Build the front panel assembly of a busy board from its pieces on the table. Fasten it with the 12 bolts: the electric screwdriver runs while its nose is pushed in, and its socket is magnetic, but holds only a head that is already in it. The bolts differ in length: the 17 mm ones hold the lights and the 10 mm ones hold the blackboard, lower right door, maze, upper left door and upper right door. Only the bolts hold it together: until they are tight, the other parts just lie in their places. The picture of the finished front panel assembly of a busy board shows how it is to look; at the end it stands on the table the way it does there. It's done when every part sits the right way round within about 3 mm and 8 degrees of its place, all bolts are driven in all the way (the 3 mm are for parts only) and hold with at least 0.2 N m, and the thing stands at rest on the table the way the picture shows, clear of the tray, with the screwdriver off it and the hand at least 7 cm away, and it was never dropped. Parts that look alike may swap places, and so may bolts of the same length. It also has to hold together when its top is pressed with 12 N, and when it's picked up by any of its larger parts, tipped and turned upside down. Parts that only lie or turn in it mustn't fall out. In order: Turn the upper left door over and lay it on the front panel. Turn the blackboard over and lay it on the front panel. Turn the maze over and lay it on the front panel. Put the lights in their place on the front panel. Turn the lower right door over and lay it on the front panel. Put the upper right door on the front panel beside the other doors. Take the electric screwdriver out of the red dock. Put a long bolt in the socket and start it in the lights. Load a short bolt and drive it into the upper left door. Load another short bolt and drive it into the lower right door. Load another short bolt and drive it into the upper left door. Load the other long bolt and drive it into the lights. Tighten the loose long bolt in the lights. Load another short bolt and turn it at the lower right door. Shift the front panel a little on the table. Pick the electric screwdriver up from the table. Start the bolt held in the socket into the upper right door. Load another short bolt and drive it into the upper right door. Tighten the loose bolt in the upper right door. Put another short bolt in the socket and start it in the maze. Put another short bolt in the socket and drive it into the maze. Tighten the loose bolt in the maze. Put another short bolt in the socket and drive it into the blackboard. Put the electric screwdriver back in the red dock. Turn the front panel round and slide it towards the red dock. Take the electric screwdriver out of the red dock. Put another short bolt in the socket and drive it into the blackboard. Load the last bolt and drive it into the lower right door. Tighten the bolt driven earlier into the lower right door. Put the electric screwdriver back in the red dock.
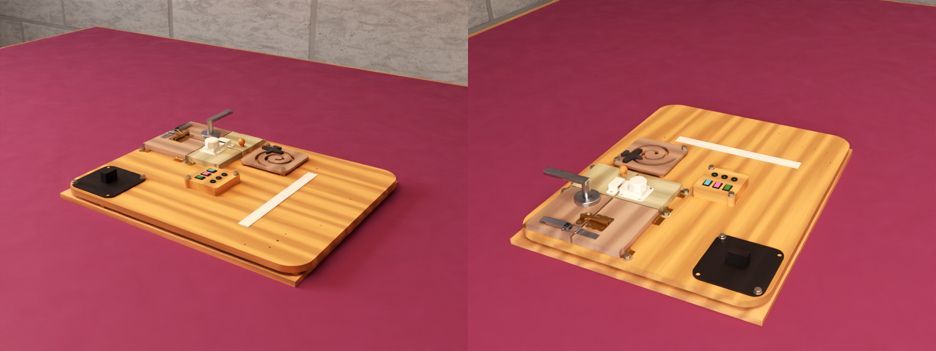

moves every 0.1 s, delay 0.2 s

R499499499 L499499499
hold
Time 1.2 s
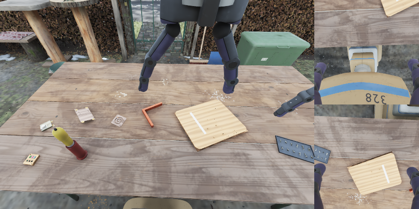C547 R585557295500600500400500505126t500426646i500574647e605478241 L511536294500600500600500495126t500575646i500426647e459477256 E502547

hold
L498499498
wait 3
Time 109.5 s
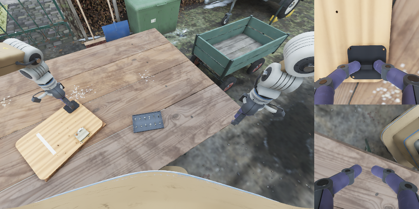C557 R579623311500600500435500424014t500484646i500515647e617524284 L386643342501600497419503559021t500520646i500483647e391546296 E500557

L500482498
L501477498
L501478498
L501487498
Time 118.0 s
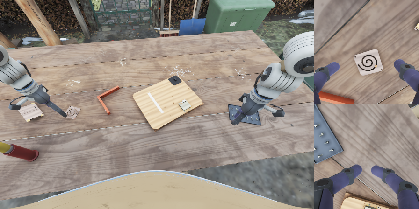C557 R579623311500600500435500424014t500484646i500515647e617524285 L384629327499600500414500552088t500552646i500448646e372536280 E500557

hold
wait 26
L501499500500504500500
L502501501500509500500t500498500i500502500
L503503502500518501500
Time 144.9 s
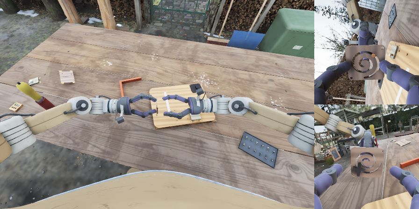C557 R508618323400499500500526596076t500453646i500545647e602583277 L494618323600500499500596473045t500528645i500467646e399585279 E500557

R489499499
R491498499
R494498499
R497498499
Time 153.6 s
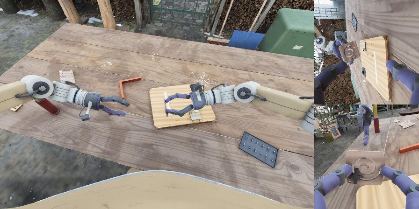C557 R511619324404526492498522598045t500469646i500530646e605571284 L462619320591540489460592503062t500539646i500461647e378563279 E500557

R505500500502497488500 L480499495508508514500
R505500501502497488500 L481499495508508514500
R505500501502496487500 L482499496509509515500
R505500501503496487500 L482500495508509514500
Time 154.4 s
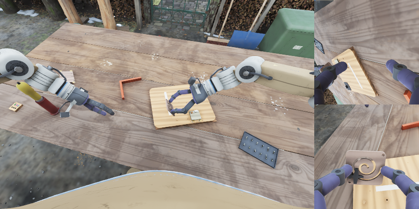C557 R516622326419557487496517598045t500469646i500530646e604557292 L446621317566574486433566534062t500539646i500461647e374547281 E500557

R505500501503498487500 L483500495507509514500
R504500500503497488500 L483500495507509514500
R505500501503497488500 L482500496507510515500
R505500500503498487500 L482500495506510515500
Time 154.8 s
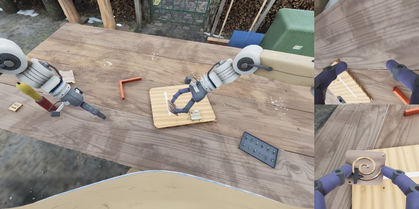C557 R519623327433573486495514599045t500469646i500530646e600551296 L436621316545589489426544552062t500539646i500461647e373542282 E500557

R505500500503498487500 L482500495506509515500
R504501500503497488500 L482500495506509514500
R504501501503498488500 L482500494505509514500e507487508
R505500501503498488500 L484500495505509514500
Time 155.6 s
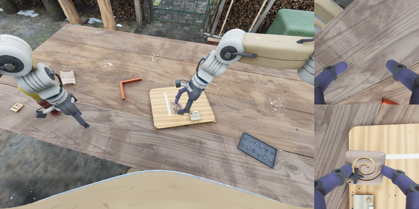C557 R523627328462592489492509599045t500469646i500530646e588542302 L420625313506600498433505574062t500539646i500461647e377535285 E500557

R504498501505498488500 Le503495503
R505503498504498488500
R505499501504498488500 L501496499
R505501500503498489500
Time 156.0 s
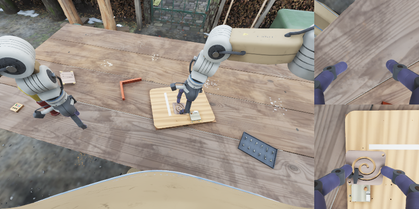C557 R525627329479598494490504599045t500469646i500530646e580540304 L418625313500600500437500577062t500539646i500461647e378533286 E500557

R504501499503499491500
R503500499503499493500
R502499499
R501499499501500498500
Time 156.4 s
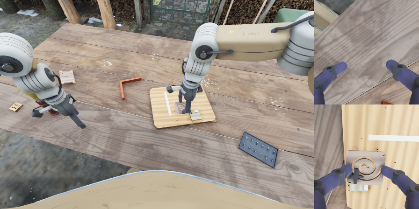C557 R528627330497600499487501599045t500469646i500530646e572536305 L418623312500600500437500577062t500539646i500461647e378531286 E500557

hold
R501499499500500500500
hold
hold
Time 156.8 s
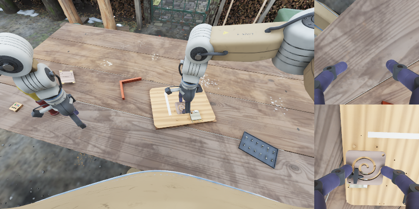C557 R528627330501600500487500599045t500469646i500530646e570536305 L418623313500600500437500577062t500539646i500461647e378531286 E500557

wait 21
R501500498
R501503498
R501507498
R502513498
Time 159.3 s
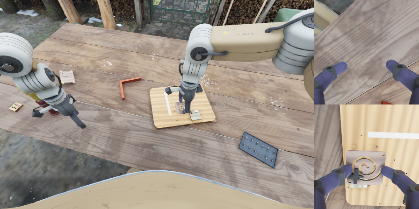C557 R528627330501600500487500599045t500469646i500530646e570536305 L418623313500600500437500577062t500539646i500461647e378531286 E500557

R502518498
R502520498501499500500e496510500
R502519498
R502514498
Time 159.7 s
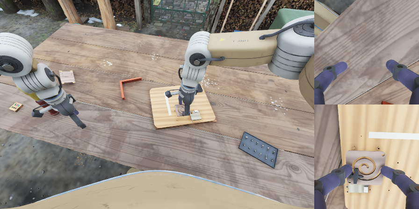C557 R528632329501600500487500599045t500469646i500530646e570540305 L418623313500600500437500577062t500539646i500461647e378531286 E500557

R502511498
R502507499
R501504499
hold
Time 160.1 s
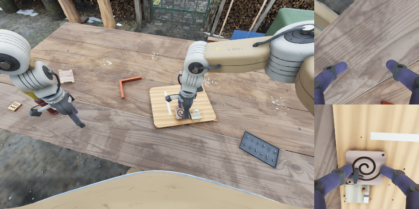C557 R529639329501600501486499599045t500469646i500530646e569542305 L418622312500600500437500577062t500539646i500461647e378530286 E500557

hold
hold
hold
hold
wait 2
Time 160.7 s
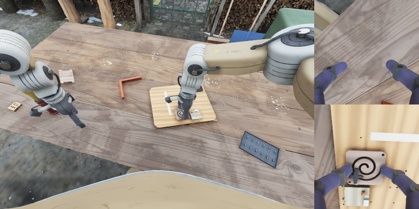C557 R529640329501600501486499599045t500469646i500530646e568543305 L418622312500600500437500577062t500539646i500461647e378531286 E500557

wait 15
R501499499
R501500499
R501502499
R501502499
R501501499
R501500499
R501500499
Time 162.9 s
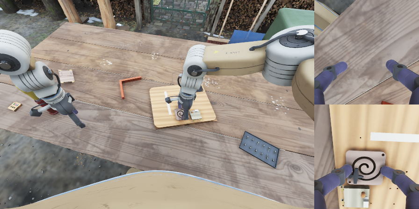C557 R529641329501600501486499599045t500469646i500530646e568544305 L418622312500600500437500577062t500539646i500461647e378531286 E500557

R501500499
R501500499
hold
hold
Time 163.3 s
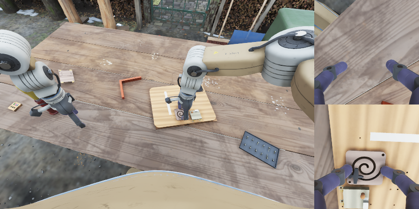C557 R529642329501600501486499599045t500469646i500530646e568544304 L418622312500600500437500577062t500539646i500461647e378531286 E500557

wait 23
Rt500523493i500466487
Rt500511497i500483495
Rt500501500i500498500
Rt500498500i500502500
Rt500498501
R502498498
R501496498t500498501i500502501
R501495499t500495500i500504500
R501491499t500494500i500506500
R501486499
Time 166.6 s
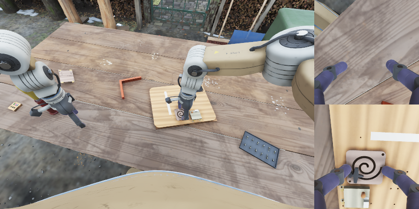C557 R529641329501600501486499599049t500467646i500533647e568544304 L418622312500600500437500577062t500539646i500461647e378531286 E500557

R501480499
R501476499
R501481498
hold
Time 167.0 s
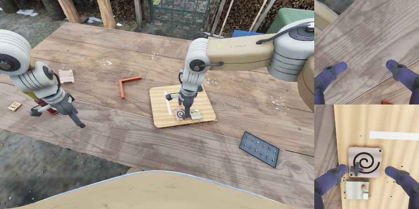C557 R529635329501600501486499599060t500461646i500538646e570541305 L418622312500600500437500577062t500539646i500461647e378531286 E500557

hold
hold
R501499499
hold
hold
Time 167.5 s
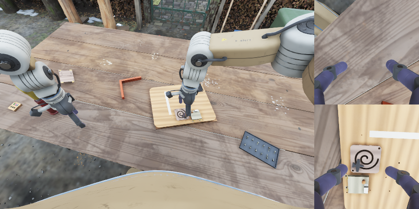C557 R529632329501600501486499599060t500461646i500538646e571538305 L418622312500600500437500577062t500539646i500461647e378531286 E500557

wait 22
R501499499500498500500
R501499498500493500500
R501499498500487500500t500499500i500501500
R501499498500478500500
R501499499500469500500i500502500e496492500
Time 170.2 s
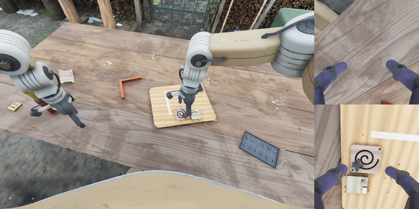C557 R529632329501600501479500598060t500461646i500538646e570538305 L418622312500600500437500577062t500539646i500461647e378531286 E500557

R501499499500463500500
R501498499500460500500t500499500
R501498499500459500500
R501499499500460499500t500498500i500501500
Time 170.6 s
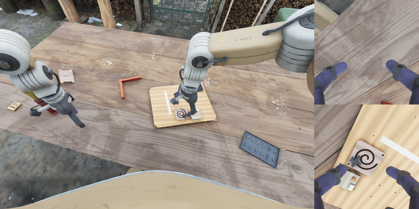C557 R529631329501600501436500577062t500461646i500539646e570534305 L418621312500600500437500577062t500539646i500461647e378530286 E500557

R501499498499459499500e491490499
R501499498499459500500i500502500 Le502500502
R501498498499459500500
R500497500500459500500t500499500i500502500e495497500
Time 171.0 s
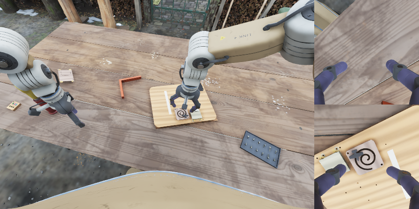C557 R529630329501600500404501526065t500459646i500540646e567529305 L418620312500600500437500577062t500539646i500461647e377529286 E500557

R501501498500459500500e500506501
R501499499500460500500t500498500i500502500
R501499499500459500500e498502500
R501499498500458500500t500498500
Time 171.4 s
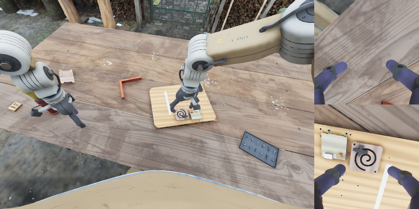C557 R528633329501600500406501467067t500458646i500542646e566530305 L418623313500600500437500577062t500539646i500461647e378531286 E500557

R501499498500458500500e499502500
R501498499500459500500i500501500e498503500
R501499499500460500500e498503500 Le501501502
R501499499500460500500t500499499i500502500
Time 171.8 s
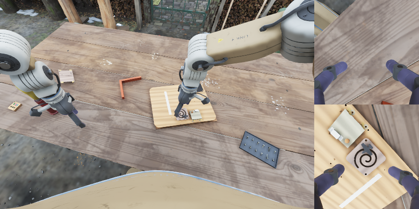C557 R528632329501600500443500418070t500456646i500543646e566529305 L418622312500600500437500577062t500539646i500461647e378530286 E500557

R501503498500462500500e498505500
R501504499500468500500t500499500
R501507498500478500500e498510500
R501509499500486500500
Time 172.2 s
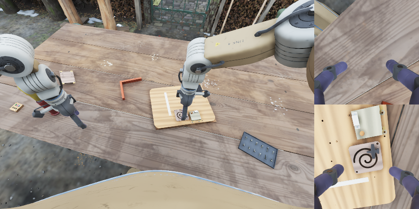C557 R528635329500600500496500400073t500455646i500544646e565531305 L418624313500600500437500577062t500539646i500461647e378533286 E500557

R501509499500493500500e498512500
R501507499
hold
R501498499
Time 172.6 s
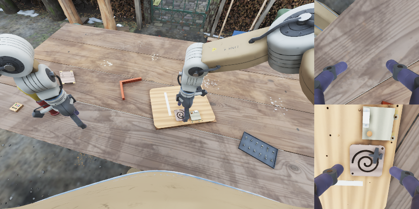C557 R528638328501600499515499401073t500455646i500544646e565534305 L418623312500600500437500577062t500539646i500461647e378532286 E500557

hold
hold
hold
R501499499
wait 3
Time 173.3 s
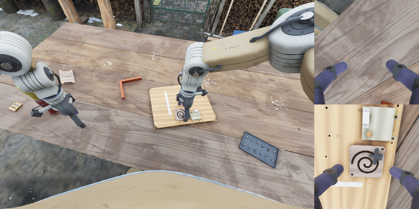C557 R528638329501600499514499401073t500455646i500544646e565535305 L418623312500600500437500577062t500539646i500461647e377532286 E500557

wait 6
R501500499
R502502499
R502505498500500501500
R502507498
R501507499
R501507499
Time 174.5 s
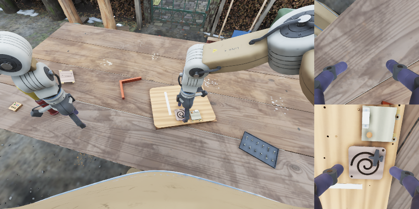C557 R528640328500600499514499401073t500455646i500544646e565536305 L418623312500600500437500577062t500539646i500461647e378532286 E500557

R501505499
hold
R501500499
Rt500505500i500495500
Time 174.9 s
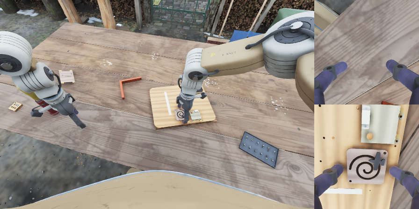C557 R528643329500600499514499401073t500455646i500544646e565539305 L418623312500600500437500577062t500539646i500461647e377532286 E500557

hold
Rt500505500i500495500
Rt500505500i500495500
Rt500505500i500495500
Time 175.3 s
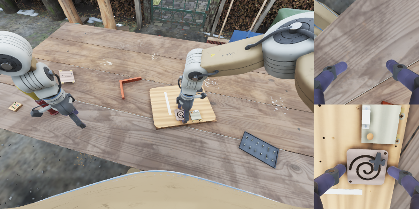C557 R528643329500600499514499401065t500459646i500541646e565539305 L418623312500600500437500577062t500539646i500461647e377532286 E500557

Rt500505500i500495500
Rt500501500i500499500
Rt500504499i500494499
Rt500505499i500491499
Rt500506499
Rt500506499i500491499
Rt500506499
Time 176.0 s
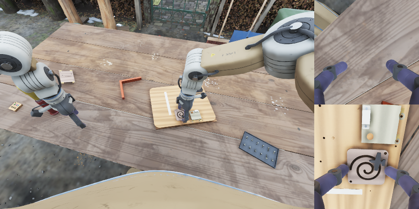C557 R528643329500600499514499401056t500464646i500536646e565539305 L418623312500600500437500577062t500539646i500461647e377532286 E500557

Rt500507499i500491499
Ri500490499
Rt500505500i500489499
Rt500505500i500488498
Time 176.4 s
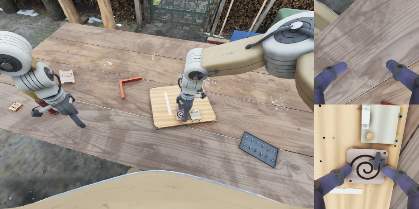C557 R529643329500600499514499401048t500468645i500532646e565539305 L418623313500600500437500577062t500539646i500461647e378532286 E500557

Rt500506499i500486497
Rt500507499i500485497
Rt500508498i500484496
Rt500509498i500482496
Rt500510498i500481496
Rt500511497i500480495
Rt500512497i500478494
Ri500477494
Rt500513496i500476493
Rt500514496i500474492
Rt500515496i500473492
Rt500516495i500472491
Rt500517495i500471491
Rt500518495i500469490
Rt500519494i500468489
Ri500467489
Rt500520494i500466488
Rt500521493i500465487
Rt500522492i500464486
Rt500523492i500462485
Rt500524492i500461485
Rt500525491i500460484
Ri500459483
Rt500526490i500458482
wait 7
R501500499
R501497499
R501495499
hold
R500497499
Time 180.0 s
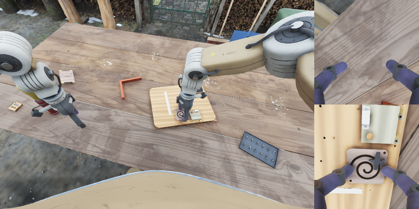C557 R529643329500600499514499401045t500471645i500532646e565538305 L418623313500600500437500577062t500539646i500461647e378532286 E500557

hold
hold
hold
hold
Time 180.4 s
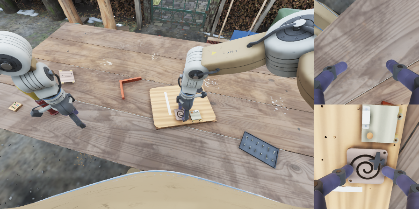C557 R528642329500600499514499401045t500471645i500532646e565538305 L418623312500600500437500577062t500539646i500461647e377532286 E500557

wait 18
R502500499
R502501499
R501501498
R500501498
R501501499
R501500499
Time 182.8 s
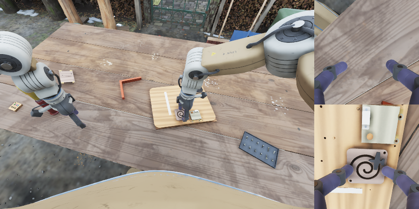C557 R528643329500600499514499401045t500471645i500532646e565538305 L418623312500600500437500577062t500539646i500461647e377532286 E500557

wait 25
Rt500522492i500464486
Rt500511498i500480495
Rt500499501i500496500
Rt500496501i500501500
Rt500496501
R501499499t500496501
R501497499t500495501
R501495499t500494501i500502501
R501491499t500490500i500506501
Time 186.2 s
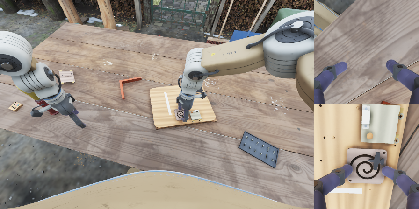C557 R528643329500600499514499401047t500469646i500532646e565538305 L418623313500600500437500577062t500539646i500461647e378532286 E500557

R501486499t500495499
R501480499i500504500
R501476498t500501500
R501481498
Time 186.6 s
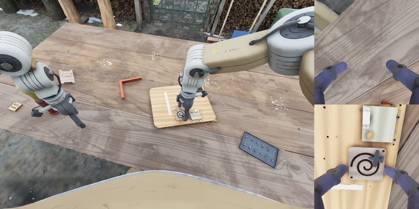C557 R528639329500600500514500401061t500460646i500537647e566536305 L418623312500600500437500577062t500539646i500461647e377532286 E500557

R501491499500500500500
R501497499
hold
hold
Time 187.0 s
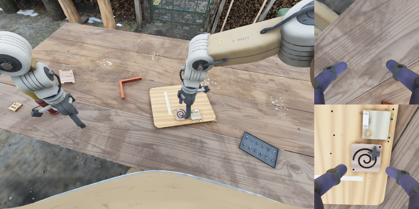C557 R528632329500600500514500401062t500460646i500538647e567531305 L418623313500600500437500577062t500539646i500461647e377532286 E500557

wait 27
R501497499 L501497499e502495502
R501493498 L501491499e503488501
R504488497501502500500e504492499 L502482499e503481500
R511483495500505500500 L501470498e503474497
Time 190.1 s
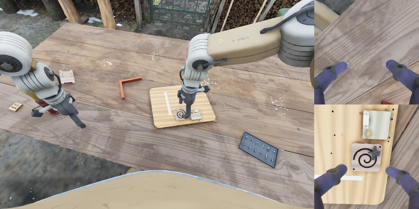C557 R528633329500600500514500401061t500461646i500539647e567531305 L418623312500600500437500577062t500539646i500461647e378532286 E500557

R520481493500509500500 L501459499e503467495
R530488487500513500500 L501454499e503465492
R538493485500517500500 L501451499e504465490
R541496484499519500500 L501452498e505466488
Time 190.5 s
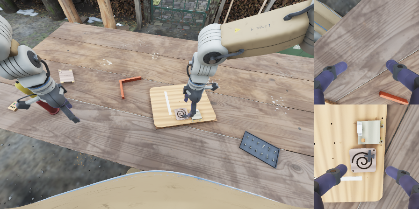C557 R534625326500600501504501400061t500461646i500539647e573525304 L418608312500600501437499577062t500539646i500461647e378520284 E500557

R542496484500520500500 L498454500499499500500t500502500i500499500e506467487
R543496484500520500500 L490461504499496500500e505473487
R544496484499521500500 L482469509499494500500t500505500i500495500e504480488
R543497484499521500500 L472483514500491500500
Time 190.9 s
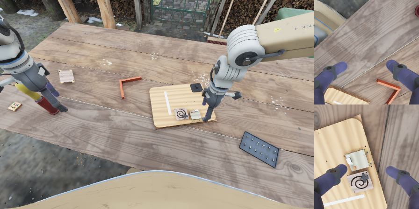C557 R551623320500600501476501403061t500461646i500539647e590523300 L417588313500600501436500576063t500540646i500461647e379505278 E500557

R541497485500520499500 L465493518500489501500t500507500i500493500
R538497486500518499500 L460498521500487501500t500505500
R533498487499515500500 L458499522500487501500t500506500i500493500e502502506
R525498489499511500500 L459500520500487501500t500504500
